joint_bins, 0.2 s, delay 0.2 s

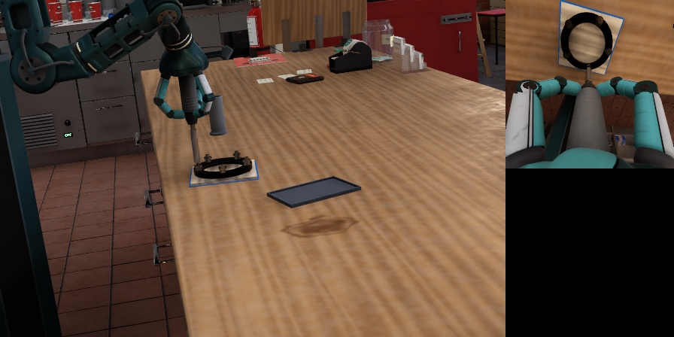R joints -20 -5 121 40 -101 118, 314 163 892, 1 2 -100, 10 -100 -2, 25, tips 0 -23 136, 17 10 136, -17 10 136. Torso joints 744. Base. Camera 995 -1219 1194, -36 89 -27, 93 35 -11

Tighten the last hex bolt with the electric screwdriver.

127 128 127 127 129 128 17 128 128 128 128 128 128 128 128 128 128 128 128 128
